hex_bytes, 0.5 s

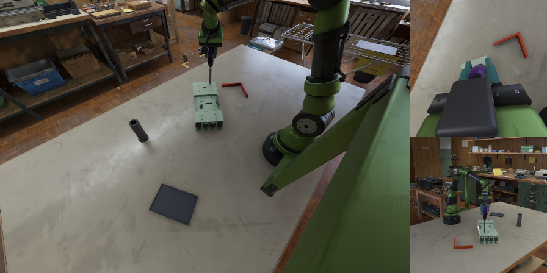R 28 301 700, 4 87 50, 100 0 -9, 32. Camera 536, 0 81 58, 100 0 0

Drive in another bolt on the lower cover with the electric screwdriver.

7D17FC85D800800800FFF
